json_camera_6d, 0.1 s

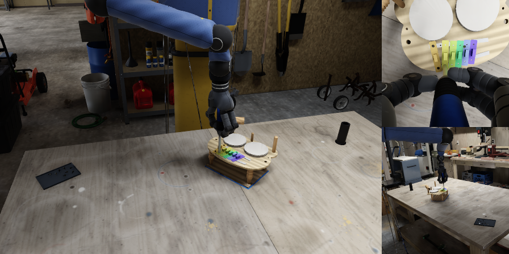R 114 19 1185, 6 87 50, 54 39 -75, 14, tips 0 -21 158, 15 12 159, -15 19 160. Base. Camera 793, 0 -87 -50
{"arm": {"position": [0.114, 0.019, 1.185], "rotation": [0.840, -0.309, 0.446, 0.539, 0.391, -0.746], "gripper": 0.014, "thumb": [0.000, -0.021, 0.158], "index": [0.015, 0.012, 0.159], "middle": [-0.015, 0.019, 0.160]}, "base": [0.000, 0.000, 0.000]}

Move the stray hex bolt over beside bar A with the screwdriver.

{"arm": {"position": [0.114, 0.020, 1.186], "rotation": [0.840, -0.310, 0.444, 0.539, 0.393, -0.745], "gripper": 0.000, "thumb": [0.000, -0.003, 0.147], "index": [0.015, 0.001, 0.153], "middle": [-0.015, 0.003, 0.152]}, "base": [0.000, 0.000, 0.000]}
